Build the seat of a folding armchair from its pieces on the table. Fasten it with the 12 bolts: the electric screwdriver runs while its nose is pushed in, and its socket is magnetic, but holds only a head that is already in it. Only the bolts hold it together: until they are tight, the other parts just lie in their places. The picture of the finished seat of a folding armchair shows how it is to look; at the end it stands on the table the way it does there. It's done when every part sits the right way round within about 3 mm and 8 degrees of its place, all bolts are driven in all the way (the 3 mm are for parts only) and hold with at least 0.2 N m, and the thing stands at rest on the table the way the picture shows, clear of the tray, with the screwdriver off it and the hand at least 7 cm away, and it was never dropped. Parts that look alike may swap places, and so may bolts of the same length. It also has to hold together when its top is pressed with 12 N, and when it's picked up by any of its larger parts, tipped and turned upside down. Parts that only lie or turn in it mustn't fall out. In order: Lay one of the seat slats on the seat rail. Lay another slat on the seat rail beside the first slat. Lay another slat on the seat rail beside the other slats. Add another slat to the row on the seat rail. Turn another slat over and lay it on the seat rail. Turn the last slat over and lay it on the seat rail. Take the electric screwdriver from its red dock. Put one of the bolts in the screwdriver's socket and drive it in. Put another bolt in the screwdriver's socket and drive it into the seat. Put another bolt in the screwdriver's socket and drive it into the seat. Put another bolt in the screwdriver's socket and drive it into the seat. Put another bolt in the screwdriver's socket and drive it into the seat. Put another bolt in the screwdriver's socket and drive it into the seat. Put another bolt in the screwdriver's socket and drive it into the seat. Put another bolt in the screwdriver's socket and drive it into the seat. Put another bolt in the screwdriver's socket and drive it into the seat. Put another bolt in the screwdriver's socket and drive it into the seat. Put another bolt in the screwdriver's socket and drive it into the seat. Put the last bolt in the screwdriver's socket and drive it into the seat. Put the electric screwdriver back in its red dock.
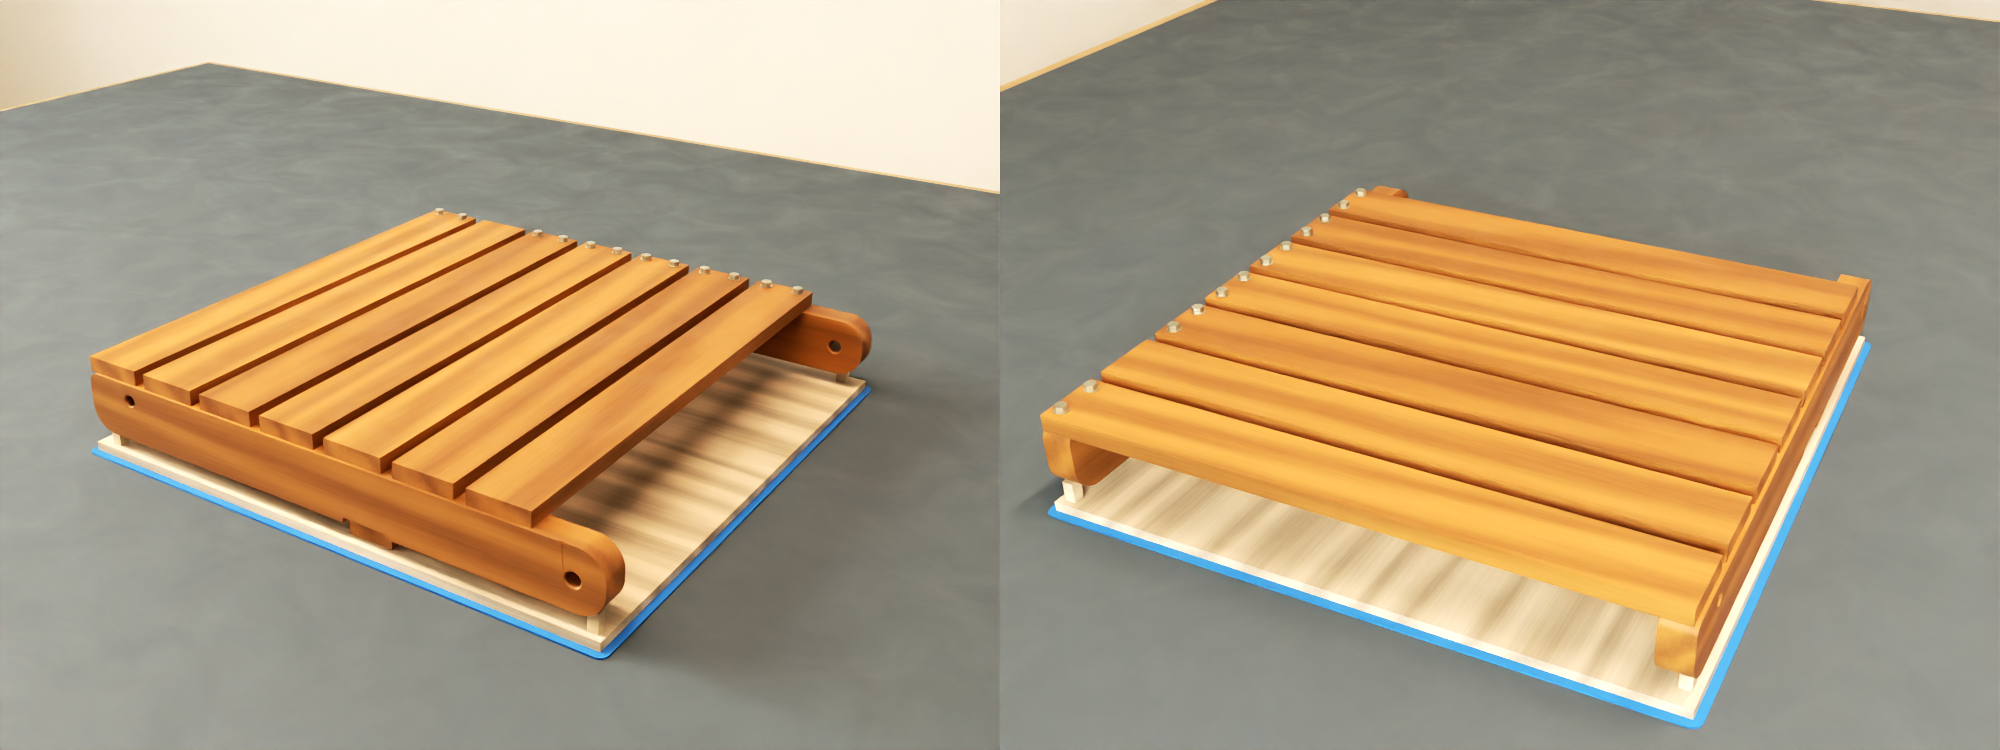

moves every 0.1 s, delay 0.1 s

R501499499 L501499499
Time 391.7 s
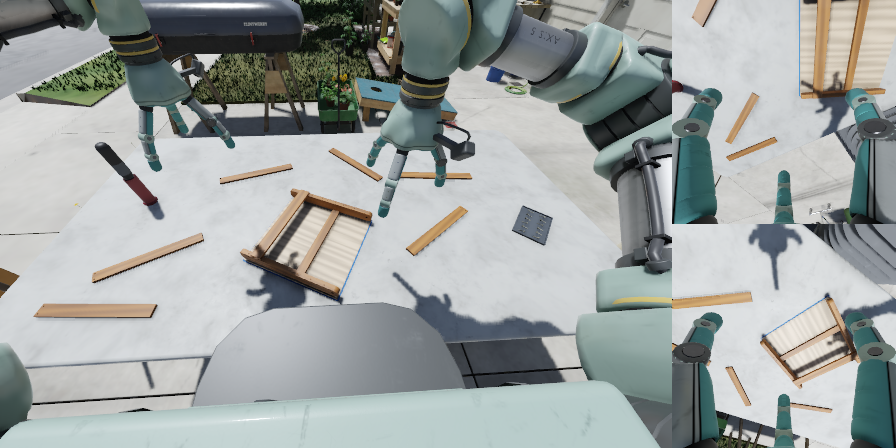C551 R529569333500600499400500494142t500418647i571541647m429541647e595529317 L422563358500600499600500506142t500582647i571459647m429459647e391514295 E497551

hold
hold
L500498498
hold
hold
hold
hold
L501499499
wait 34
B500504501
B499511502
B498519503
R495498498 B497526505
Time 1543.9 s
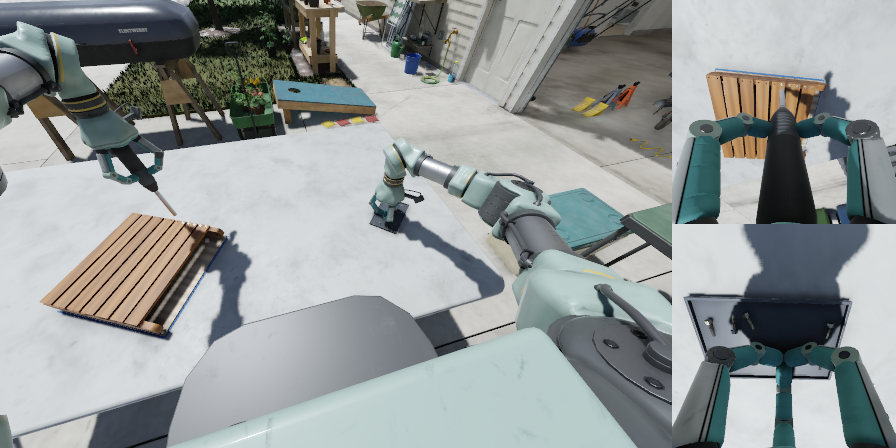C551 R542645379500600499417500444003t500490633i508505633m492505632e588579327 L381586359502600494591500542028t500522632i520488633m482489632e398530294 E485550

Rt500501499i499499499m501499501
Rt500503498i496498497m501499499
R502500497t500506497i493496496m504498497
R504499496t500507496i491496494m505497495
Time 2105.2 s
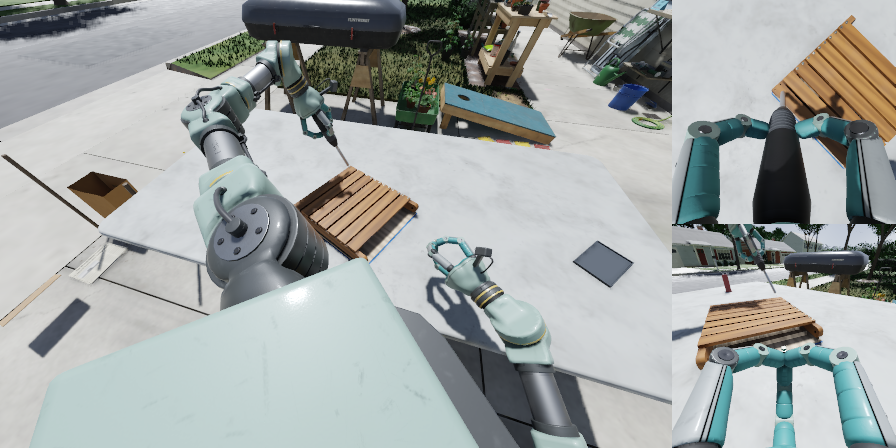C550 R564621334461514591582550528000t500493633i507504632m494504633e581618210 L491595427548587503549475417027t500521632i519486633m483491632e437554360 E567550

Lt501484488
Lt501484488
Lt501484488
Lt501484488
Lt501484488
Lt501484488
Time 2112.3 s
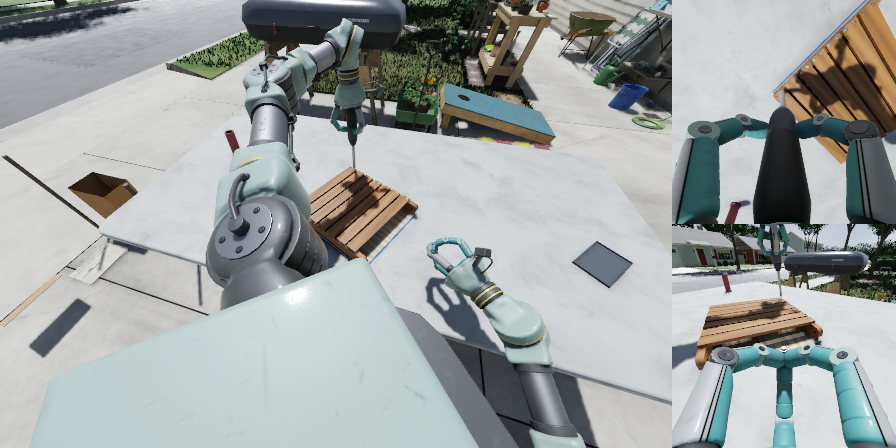C550 R564621334461514591582550528000t500493633i507504632m494504633e580618210 L513594430508600500555495417027t500521632i519486633m483491632e467544371 E567550

L510495498500500506500t501484488
Lt501484488
Lt501484488
Lt501484488
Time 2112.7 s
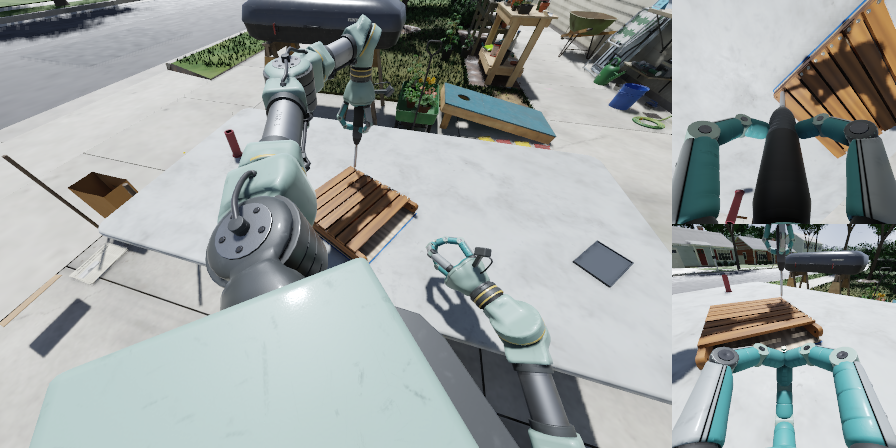C550 R564621334461514591582550528000t500493633i507504632m494504633e579618210 L516593430500600499556499417027t500521632i519486633m483490632e477541372 E567550

Lt501484488
Lt501484488
Lt501484488
Lt501484488
Lt501484488
L499498497t501484488
Lt501484488
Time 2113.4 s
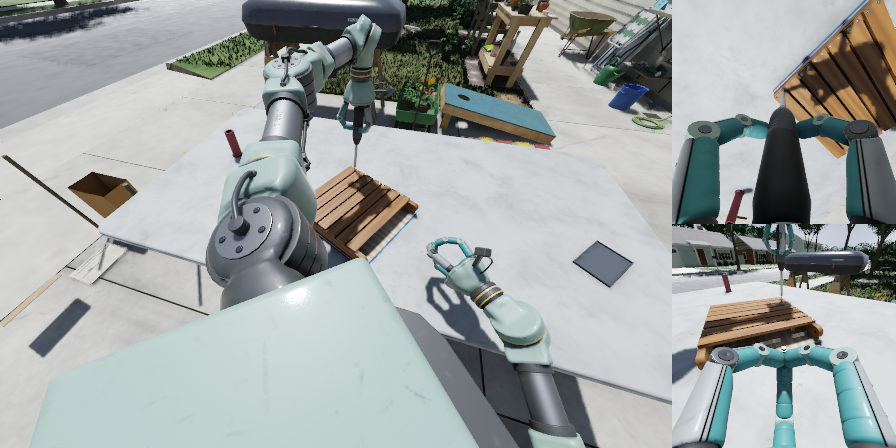C550 R564621334461514591582550528000t500493633i507504632m494504633e579618210 L516593430500600499556499417027t500521632i519486633m483490632e477541372 E567550

L499499497501500499500t501484488
L499500497502500498500i482515486
L499501498t501484488
L499501498i481515485
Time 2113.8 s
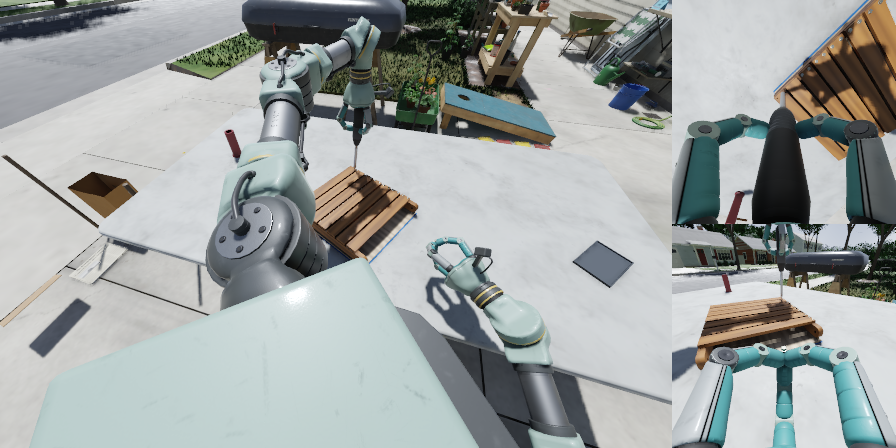C550 R564621334461514591582550528000t500493633i507504632m494504633e579618210 L516594430501600500555500417027t500521632i520486633m483490632e475542372 E567550

L500501498m513509491
L500501497t501484489
L499497498t501484489
Lt501484488
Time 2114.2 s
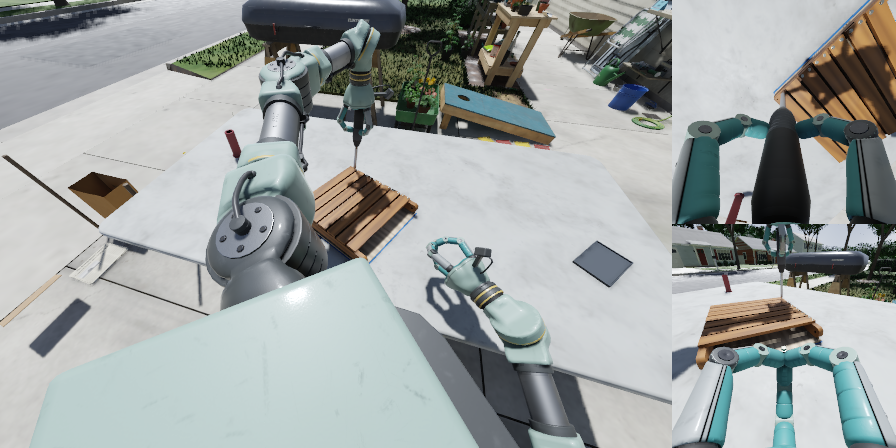C550 R564621334461514591582550528000t500493633i507504632m494504633e580619210 L517595430502600501555500417027t500521632i520486633m483490631e474543372 E567550

L499497499t501484488i481515484
Lt501484489
Lt501484489
Lt501484488
Lt501484488
Lt501484488
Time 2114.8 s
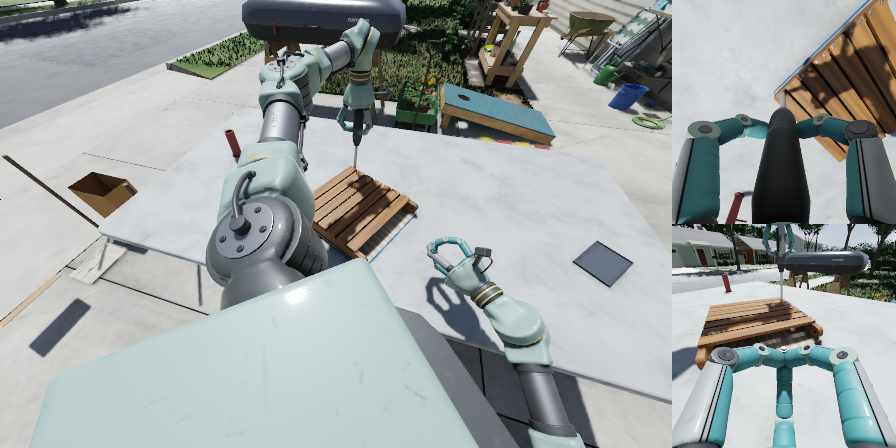C550 R564621334461514591582550528000t500493633i507504632m494504633e579618210 L516594430502600501556500417027t500521632i519486633m483491631e475543372 E567550

Lt501484488
Lt501484488
hold
hold
hold
hold
hold
Lt501484489
Lt501484489
Ri493497494 Lt501484489
Lt501484489
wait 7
Li481514484
hold
hold
L500498498t500490493i488509491m508506495
Lt500498499i498502499m502501499
Lt500501500i501500500m499500500
Lt500503500i502499500m498499500
Lm498499500
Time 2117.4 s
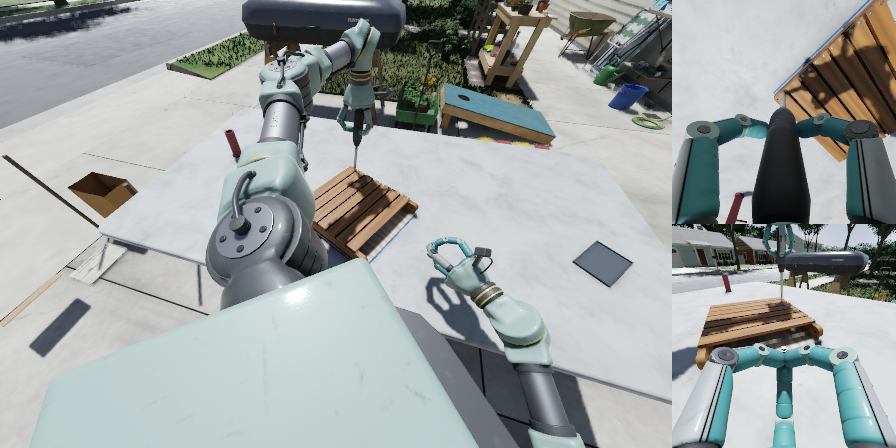C550 R564621334461514591582550528000t500493633i507504632m494504633e580619210 L517594430502600501556500417029t500522633i520485633m482490632e475543372 E567550

Lm499499500
hold
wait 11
L499499498
L499500499
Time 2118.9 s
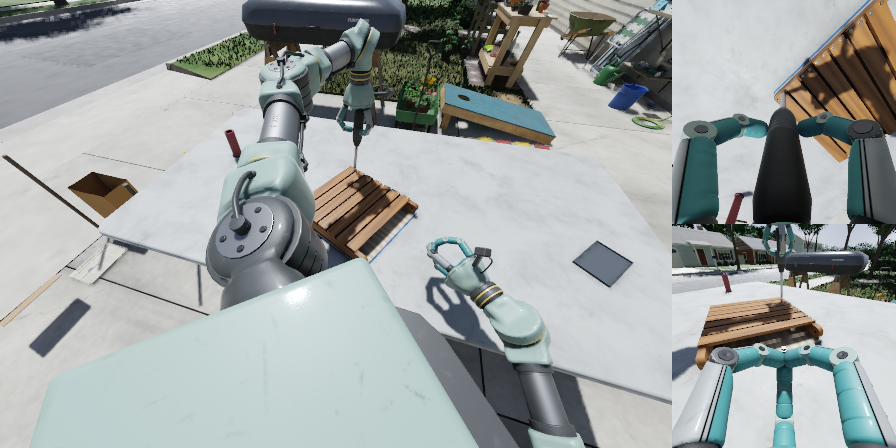C550 R564621334461514591582550528000t500493633i507504632m494504633e579618210 L516594430502600501556500417033t500524632i521485633m480489632e475543372 E567550

L499501499
L499501499
L500501498
L500501498
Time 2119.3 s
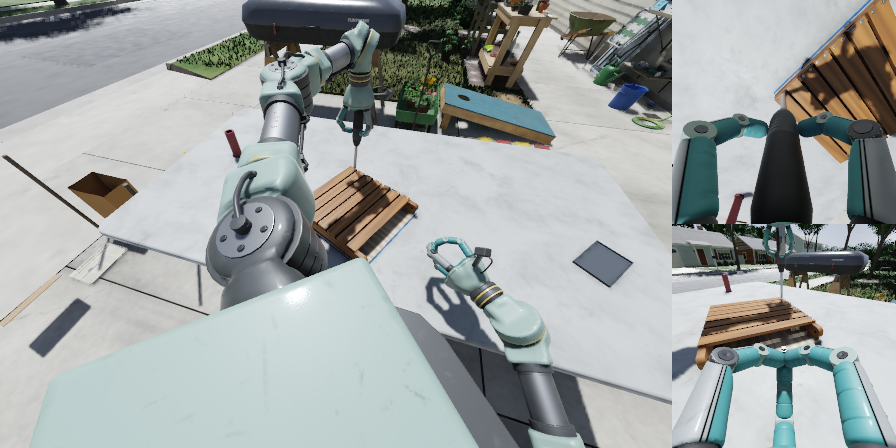C550 R564621334461514591582550528000t500493633i507504632m494504633e579618210 L516595431502600501556500417033t500524632i521485633m480489632e475543372 E567550

L499501498
L499501498
L498501498
L499498498
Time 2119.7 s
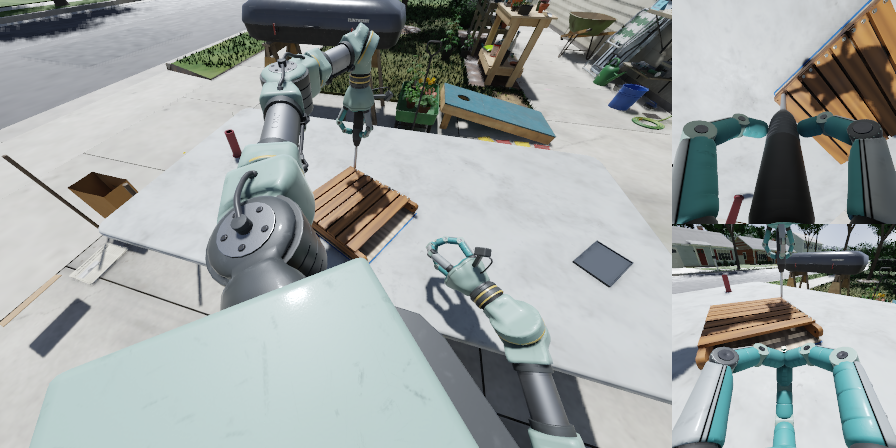C550 R564621334461514591582550528000t500493633i507504632m494504633e579619210 L516596431502600501556500417033t500524632i521485633m480489632e475543372 E567550

hold
hold
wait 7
Lt500495500i497504500m503501501
Li497505500
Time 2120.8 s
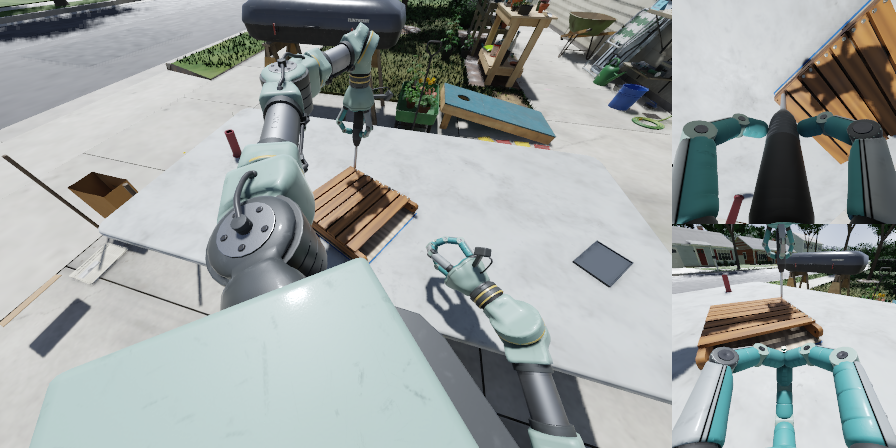C550 R564621334461514591582550528000t500493633i507504632m494504633e579618210 L516596431502600501556500417033t500524632i521485633m480489632e475543372 E567550

Lt500499500i500502499m502501500
Lt500494496i491506494m508505494
Lt500487492i482511487m516510488
Lt500483488i477514481m521512482
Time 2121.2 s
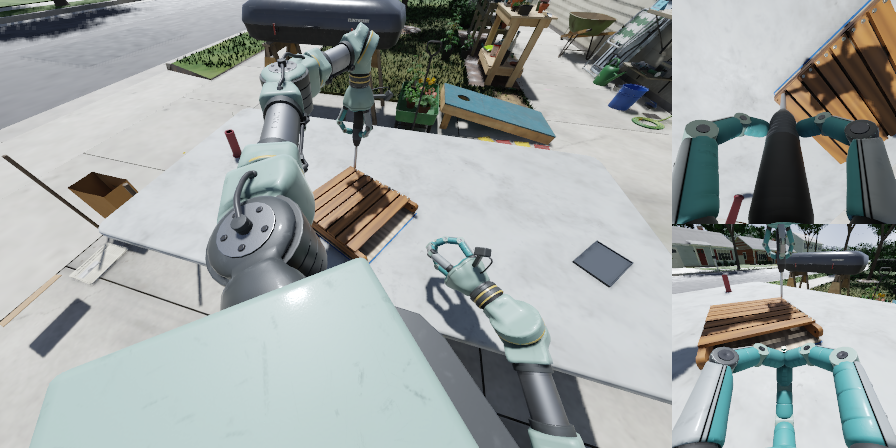C550 R564621334461514591582550528000t500493633i507504632m494504633e579618210 L516596431502600501556500417029t500523633i521487633m482490632e475543372 E567550

Lt500483489i478514482m520512483
hold
hold
hold
hold
hold
hold
hold
hold
hold
hold
Li478513483
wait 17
Lt500488492i483510489m515509489
Lt500496498i495503497m505503497
Lt500501500i501500500m499500500
hold
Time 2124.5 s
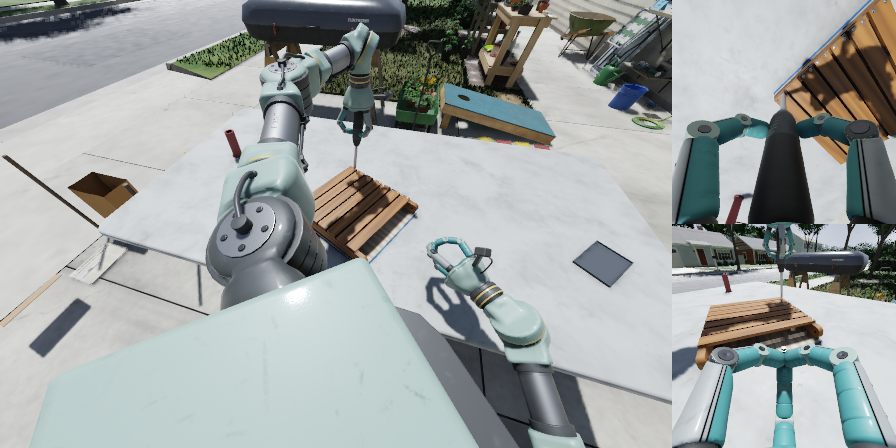C550 R564621334461514591582550528000t500493633i507504632m494504633e579618210 L516596431502600501556499417030t500523632i521486633m482490632e475543372 E567550

L500497498
L500497499499500501500i499501500m501500500
L500498499499500502500
L500498498498500503500
L499498497498501503500t500498499i498501499m502501499
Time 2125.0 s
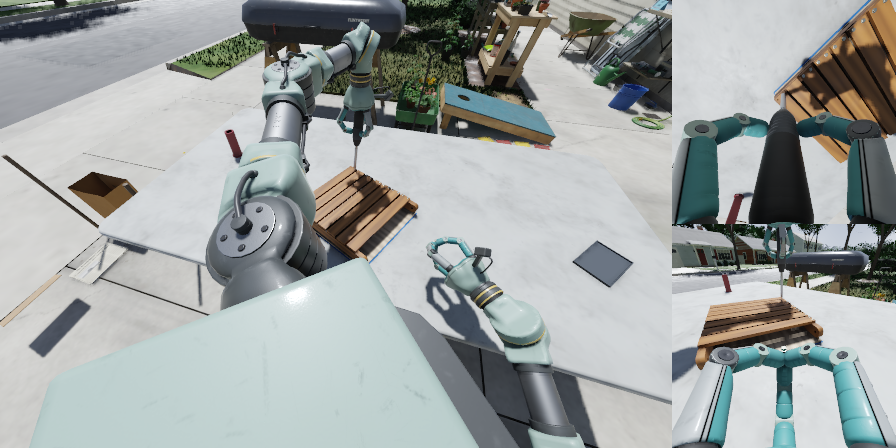C550 R564621334461514591582550528000t500493633i507504632m494504633e580618210 L517596431501600500556499417032t500524633i522486633m481489632e476543372 E567550

L499498497498500503500
hold
L499498498499500502500i497501499
hold
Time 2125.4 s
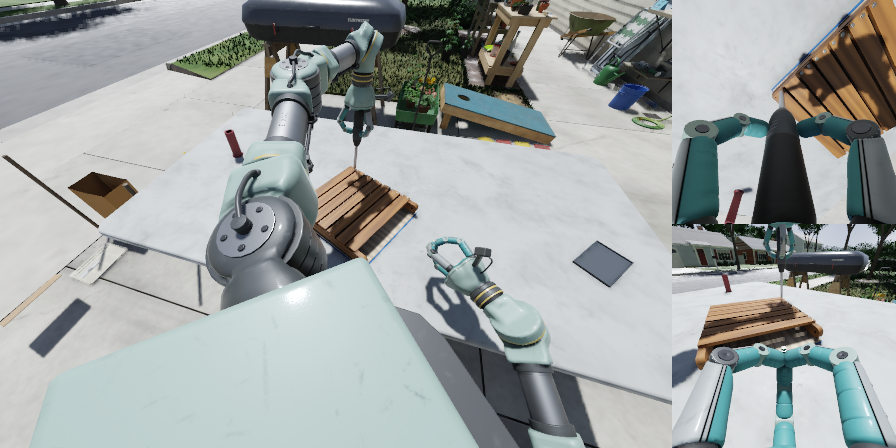C550 R564621334461514591582550528000t500493633i507504632m494504633e579618210 L516596431498600498555499417031t500523633i521486633m482489632e480542372 E567550

Lt500498499
hold
Lm502502498
Li497502499
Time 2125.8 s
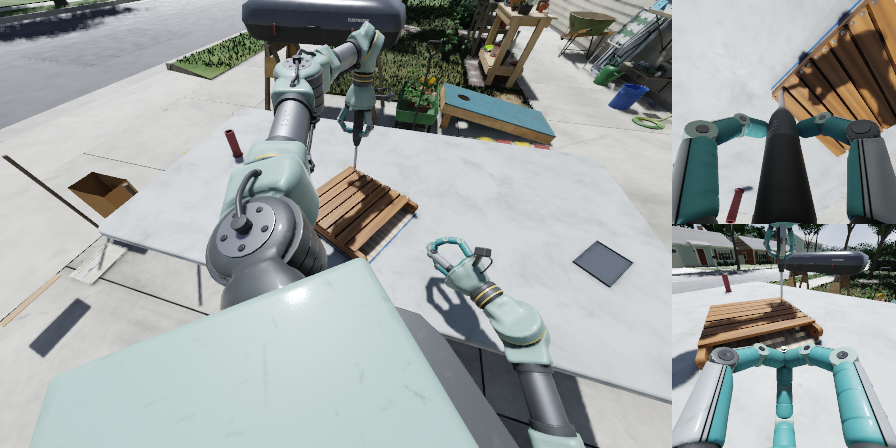C550 R564621334461514591582550528000t500493633i507504632m494504633e579618210 L516596431496600497555499417031t500523632i521486633m482489632e481542372 E567550

hold
hold
Lt500497499m503501498
hold
Li497502498
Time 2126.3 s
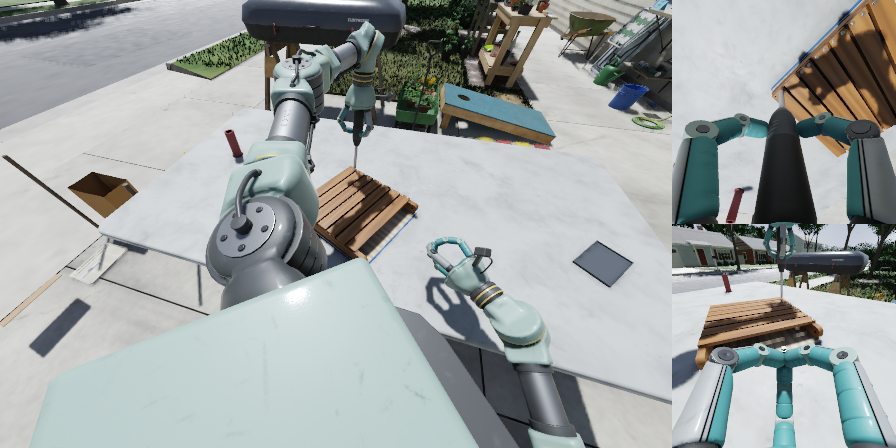C550 R564621334461514591582550528000t500493633i507504632m494504633e579618210 L516596431496600497555499417030t500523633i521486633m482490632e481542372 E567550

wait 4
Li496503498m503502498
hold
hold
hold
Lt500497498
Li496503499
hold
hold
hold
Lm504502498
hold
Li495503498
hold
L499499497
L499502497
L499504498
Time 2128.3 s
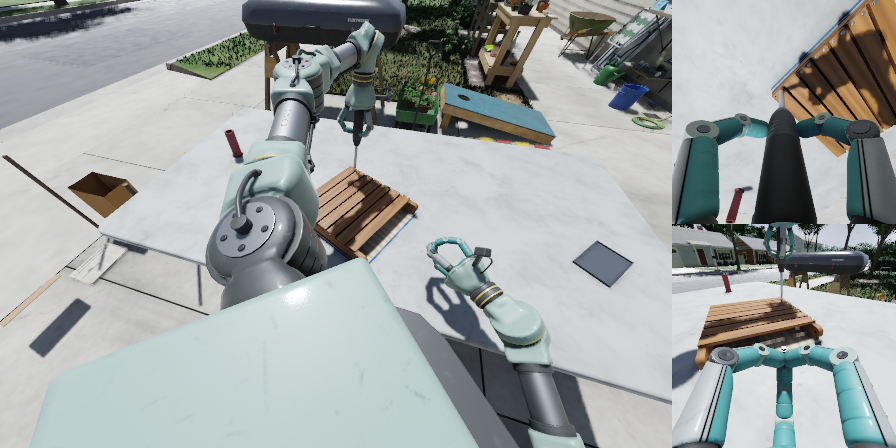C550 R564621334461514591582550528000t500493633i507504632m494504633e579618210 L516596431496600497555499417030t500523632i520486633m482490632e481542372 E567550

L499507498
L499508498500500500500i496503498
L498509498
L498511499t500498499m504502498
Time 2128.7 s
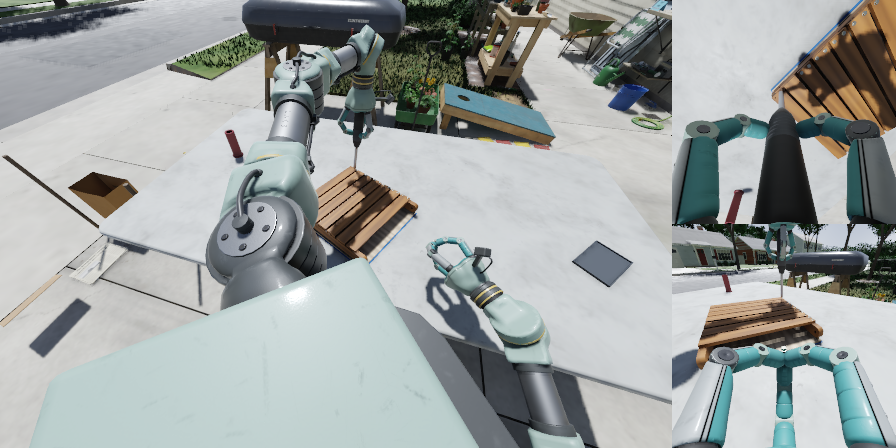C550 R564621334461514591582550528000t500493633i507504632m494504633e579619211 L517598431497600497555500417029t500522632i520486632m482490632e481543373 E567550

L498513499
L498514500i496504499
L497515500t500498500
L497515500
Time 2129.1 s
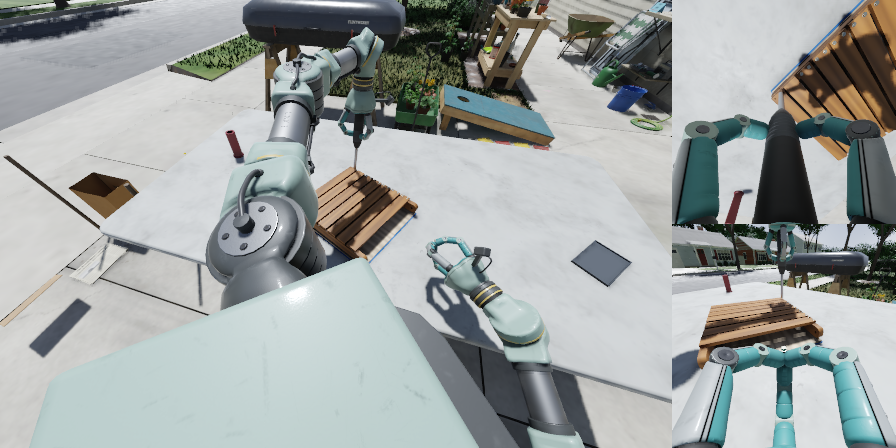C550 R564621335461513591582550528000t500493633i507504632m494504633e580619212 L517598432497600498555500417029t500522631i520486632m482490631e481544374 E567550

L497516500
Lt500496499i495507498m506503498
L496517501t500490495i487511492m513507492
L496517501t500484491i480515485m520511485
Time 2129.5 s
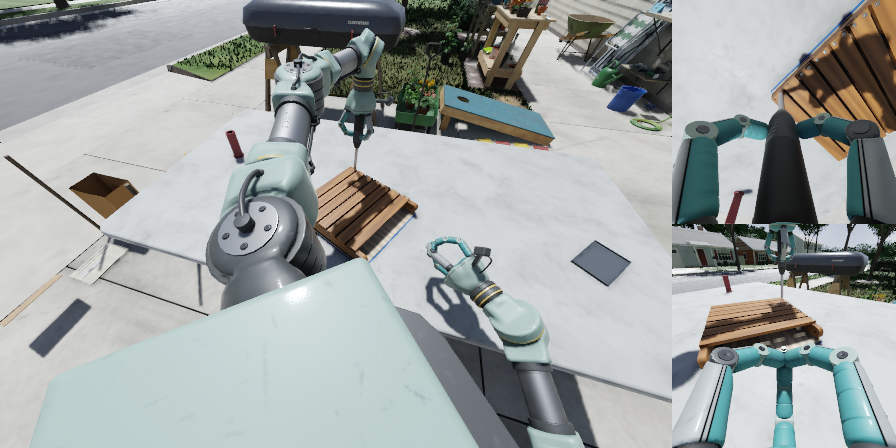C550 R564621335461513591582550528000t500493633i507504632m494504633e580619213 L517598432497600499555500417029t500522631i520486631m482490631e481544374 E567550

Lt500484490i479515483m521512484
hold
L496517501i479515484
hold
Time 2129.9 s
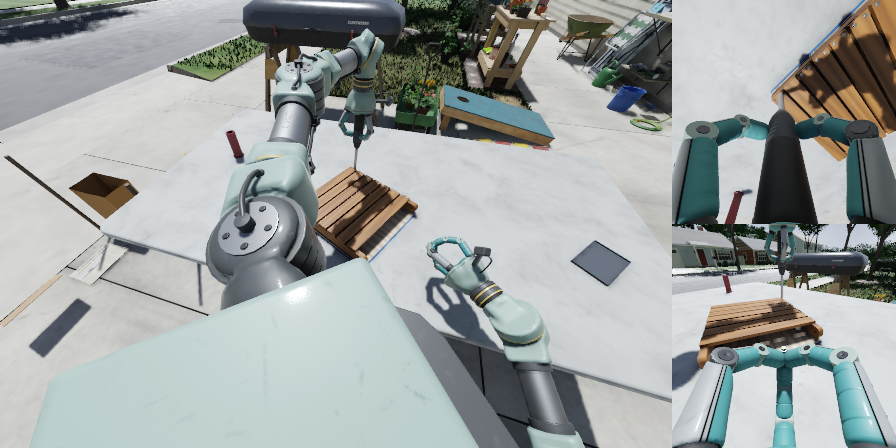C550 R564621335461513591582550528000t500493633i507504632m494504633e580619213 L517598432497600498555500417029t500521631i519485631m482490631e482544374 E567550

L496517500
hold
L496518501
L496517501
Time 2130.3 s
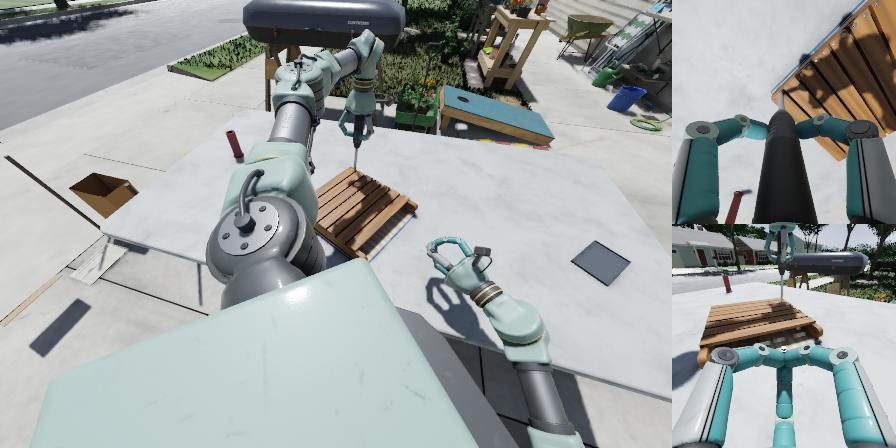C550 R564620335461513591582550528000t500493633i507504632m494504633e580619213 L517599432497600499555500417029t500521631i520485631m482490631e481544374 E567550

hold
hold
L496518501
hold
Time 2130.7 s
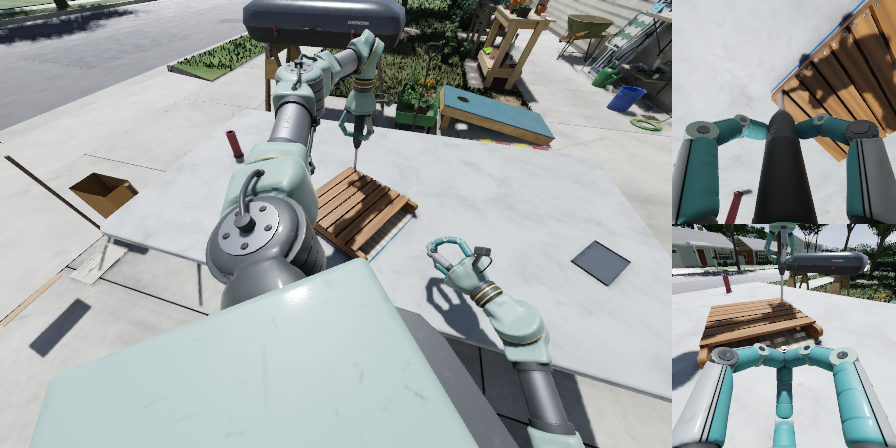C550 R564620335461513591582550528000t500493633i507504632m494504633e580619213 L517599432497600498555500417029t500521631i519485631m482490631e482544374 E567550

L496517501
hold
L496517501
hold
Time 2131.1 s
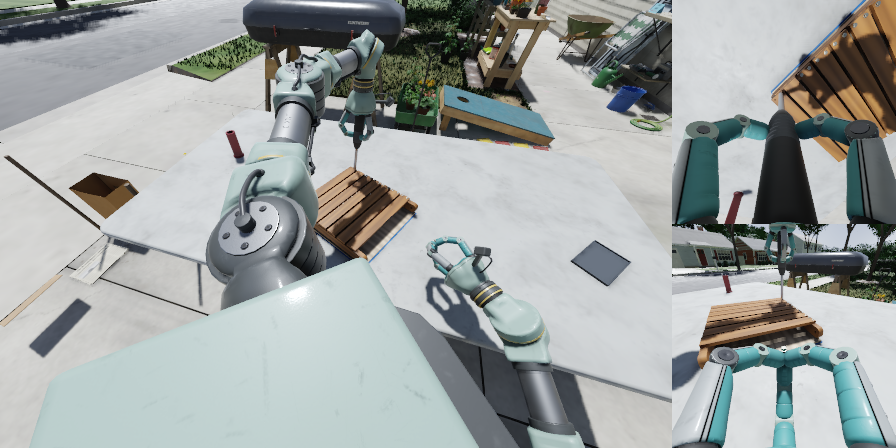C550 R564620335461513591582550528000t500493633i507504632m494504633e580619213 L517599432497600498555500417029t500521631i519485631m482490631e482544374 E567550

hold
L496517500
hold
L496518501
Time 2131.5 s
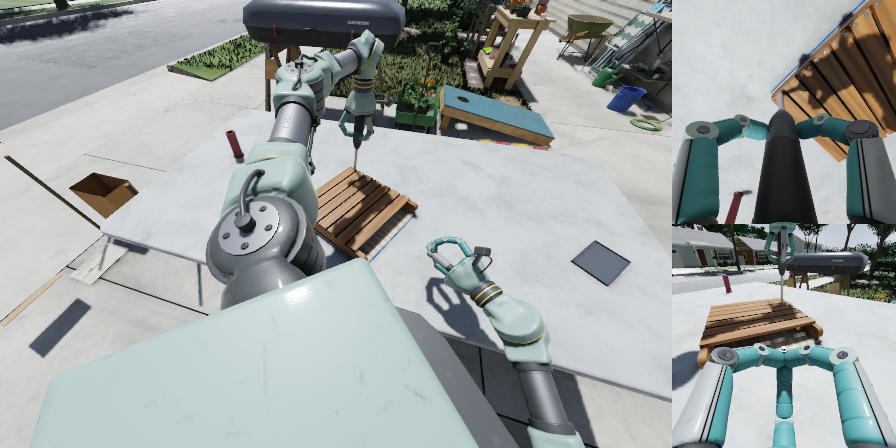C550 R564620335461513591582550528000t500493633i507504632m494504633e580619213 L517599432497600498555500417029t500521631i519485631m482490631e482544374 E567550

L496517501
hold
hold
L496518501
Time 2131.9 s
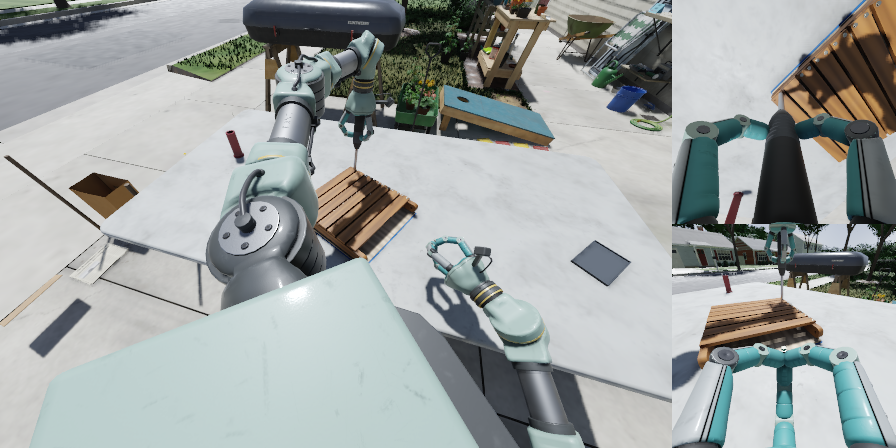C550 R564620335461513591582550528000t500493633i507504632m494504633e580619213 L518599432497600498555500417029t500521631i519485631m482490631e482544374 E567550

hold
hold
L496517501
hold
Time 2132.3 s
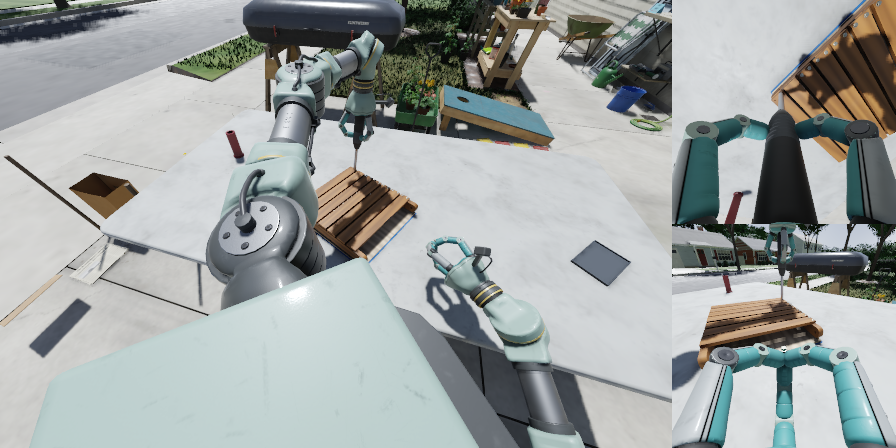C550 R564620335461513591582550528000t500493633i507504632m494504633e580619213 L518599432497600498555500417029t500521631i519485631m482490631e482544375 E567550

hold
L496517500
hold
hold
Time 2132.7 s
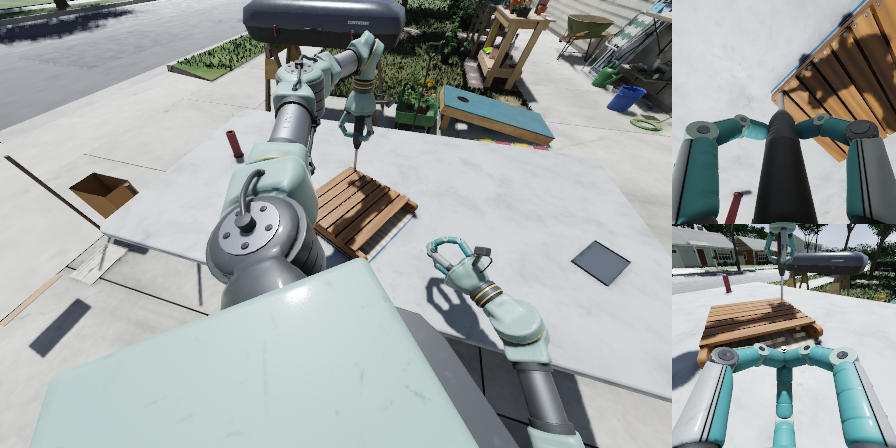C550 R564620335461513591582550528000t500493633i507504632m494504633e580619213 L517599432497600498555500417029t500521631i519485631m482490631e482544374 E567550

L496518501
hold
L496517501
hold
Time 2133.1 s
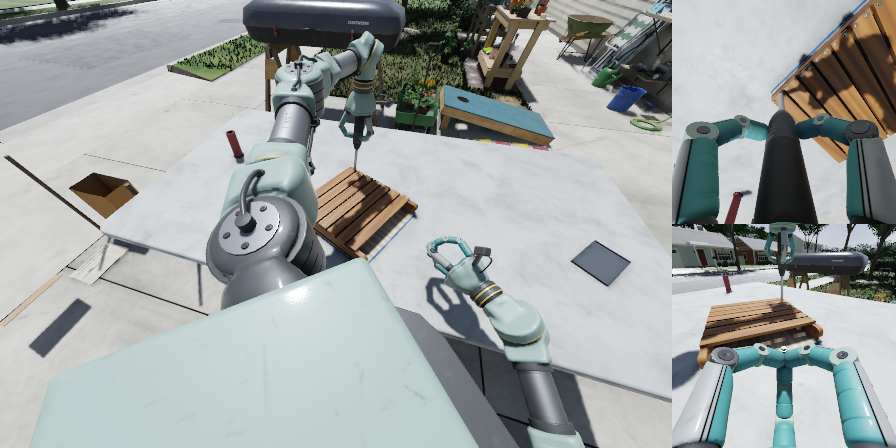C550 R564620335461513591582550528000t500493633i507504632m494504633e580619213 L518599432498600499556500417029t500521631i519485631m481491631e481544375 E567550

hold
L496518501
hold
hold
